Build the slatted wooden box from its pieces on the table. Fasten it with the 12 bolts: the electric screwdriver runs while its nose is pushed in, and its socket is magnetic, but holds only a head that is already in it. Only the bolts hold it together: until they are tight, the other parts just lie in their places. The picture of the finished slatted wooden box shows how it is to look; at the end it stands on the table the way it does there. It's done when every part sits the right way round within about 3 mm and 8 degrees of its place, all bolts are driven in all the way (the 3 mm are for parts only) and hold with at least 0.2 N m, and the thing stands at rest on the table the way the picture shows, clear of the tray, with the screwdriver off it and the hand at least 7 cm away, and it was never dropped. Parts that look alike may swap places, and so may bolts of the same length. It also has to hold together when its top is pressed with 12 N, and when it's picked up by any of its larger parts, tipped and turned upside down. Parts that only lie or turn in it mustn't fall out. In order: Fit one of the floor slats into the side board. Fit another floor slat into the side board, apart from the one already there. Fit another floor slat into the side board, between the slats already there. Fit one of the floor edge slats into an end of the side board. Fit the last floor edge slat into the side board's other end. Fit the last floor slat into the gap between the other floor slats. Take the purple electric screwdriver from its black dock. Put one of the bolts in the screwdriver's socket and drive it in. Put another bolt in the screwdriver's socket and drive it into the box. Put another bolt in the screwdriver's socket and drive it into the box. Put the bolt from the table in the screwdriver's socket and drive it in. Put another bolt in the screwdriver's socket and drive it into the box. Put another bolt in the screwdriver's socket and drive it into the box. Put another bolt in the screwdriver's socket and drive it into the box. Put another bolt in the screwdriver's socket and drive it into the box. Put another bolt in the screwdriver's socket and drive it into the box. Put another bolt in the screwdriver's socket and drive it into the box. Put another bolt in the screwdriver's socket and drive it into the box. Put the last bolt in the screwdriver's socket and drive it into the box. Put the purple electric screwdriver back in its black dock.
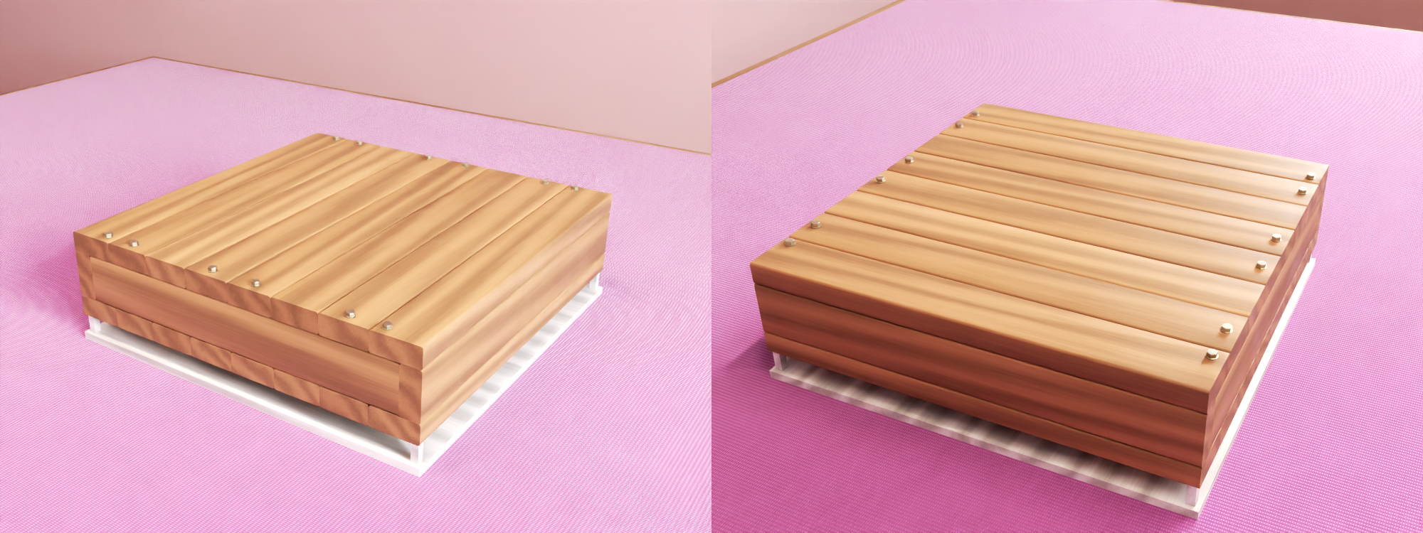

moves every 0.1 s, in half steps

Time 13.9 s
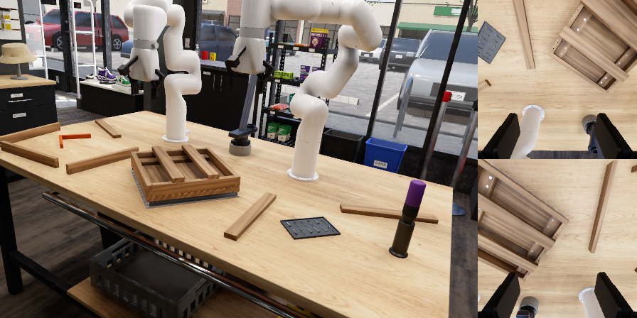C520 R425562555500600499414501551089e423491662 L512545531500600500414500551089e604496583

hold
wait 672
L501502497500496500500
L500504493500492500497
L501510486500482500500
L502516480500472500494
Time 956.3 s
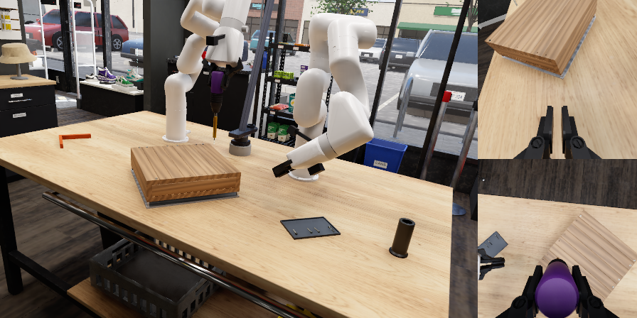C520 R487539514484591462409502542037e467501638 L543599497432567530559526576010e578491561

R425514445500514500500e509520457 L557524416463516462500
R429520445498514501500 L561530423464518461500
R428524448497516499500 L566530427466518460495
R429528449497516499500 L569530432469518460500e525506487
R437536450498514501500 L574528441469520460500
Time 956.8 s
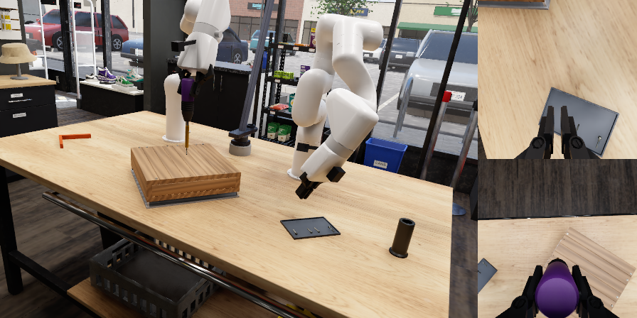C520 R468545500479591465416502554037e468506626 L559606476463592514579523558005e584492558

R447540455498512501500 L577528458471520459500
R455542464498512501500 L576528475476520461500
R466538474498510501500e507520477 L571526490480518463500
R479536485500506500500 L559522501484514470500
R490522492 L542516507486512478500
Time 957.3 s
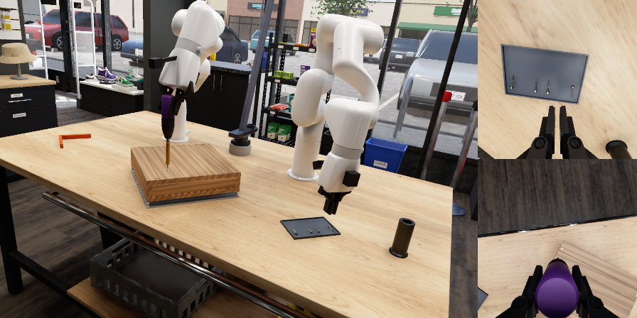C520 R458556492476591467421502562037e468512618 L576612470493600499591507541006e583492558

R491512496 L532510511491508485500
L518506510497504490500
R503500501
hold
hold
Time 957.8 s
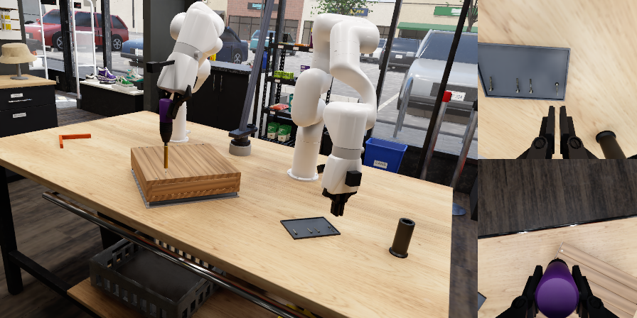C520 R456559491476591466422502562037e468512617 L582614471502600494593500536006e581492560

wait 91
L500502500
R500502500 L502510499
R500504500 L502524499500498500500
R499508503 L503540498497496499500
R499508503 L501550497497496499500
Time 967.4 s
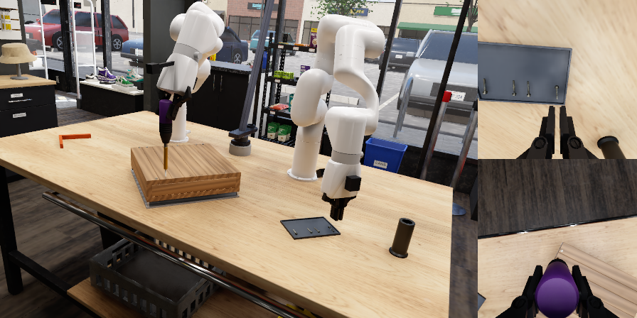C520 R456560491476591466422502562037e469512618 L582618471503600493593500538006e586493556

R499508503 L499548498500496500500
R498506501 L498534497
R500504500 L499520498e521510485
L498510501
R499502498 L498504501
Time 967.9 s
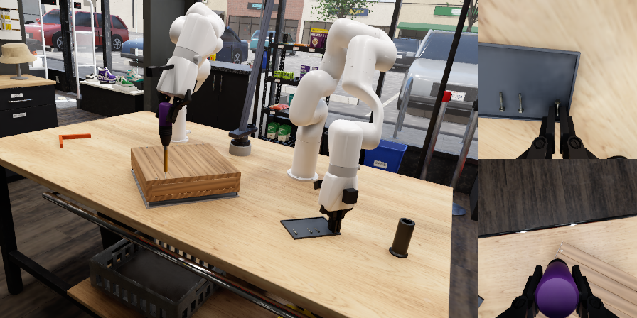C520 R456562491476591466422502562037e469512618 L582626471503600493592500539006e593496550

R496500498 L495502503
R496500498 L496502505
R496496498 L495500503
R499498498 L493502504
L495502503501500502500
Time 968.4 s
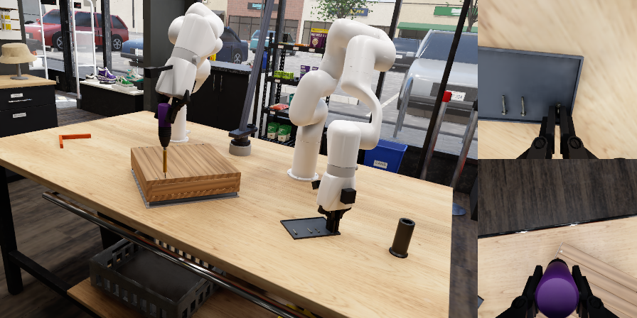C520 R455562491476591467422502562037e468512617 L580627471503600493592500539006e593496550

L497502502504500502500
R503498501 L498502501507500503500
R504500502 L498502501507500503500
R504500502498500501500
L502500499503500501500
